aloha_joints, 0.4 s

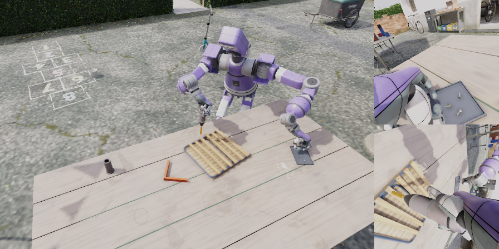R joints 104 18 -36 80 75 -88 -105, 656 -26 222, 74 25 -63, -56 75 -36, 0, tips 70 93 79, 21 38 85, 5 39 74, -12 43 47. L joints 127 77 -111 100 -130 91 -32, 474 539 31, 29 13 -95, 39 -92 0, 5, tips 17 -33 107, 18 -61 108, 6 -43 74, -10 -40 66. Torso joints 302. Base. Camera 1641 343 1063, -69 -33 -64, -42 91 -1
[2.213, 1.352, -1.931, 1.742, -2.263, 1.584, -0.562, 0.05, 0.017, -0.033, 0.107, 0.018, -0.061, 0.108, 0.006, -0.043, 0.074, -0.010, -0.040, 0.066, 1.818, 0.320, -0.633, 1.392, 1.309, -1.543, -1.835, 0.00, 0.070, 0.093, 0.079, 0.021, 0.038, 0.085, 0.005, 0.039, 0.074, -0.012, 0.043, 0.047, 0.302, 0.000, 0.000, 0.000]

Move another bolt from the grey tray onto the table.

[2.181, 1.374, -1.942, 1.720, -2.326, 1.418, -0.701, 0.05, 0.017, -0.033, 0.107, 0.018, -0.061, 0.108, 0.006, -0.044, 0.074, -0.010, -0.040, 0.066, 1.822, 0.319, -0.634, 1.389, 1.311, -1.549, -1.831, 0.00, 0.065, 0.095, 0.081, 0.021, 0.037, 0.079, 0.005, 0.039, 0.067, -0.013, 0.045, 0.046, 0.302, 0.000, 0.000, 0.000]
